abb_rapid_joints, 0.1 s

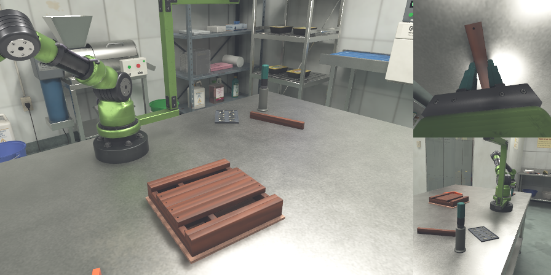R joints 56 54 -49 88 27 69 -38, 22 -482 22, 0 0 -100, 99 -16 0, 26. Camera 847 -312 432, -72 56 -41, 62 78 -2
MoveAbsJ [55.5,54.3,-49.4,88.5,27.0,69.5,-37.7], vmax, fine, tool0;
g_MoveTo 26.4;

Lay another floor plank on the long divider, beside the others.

MoveAbsJ [55.4,53.9,-49.6,88.4,26.5,70.0,-37.7], vmax, fine, tool0;
g_MoveTo 0.4;
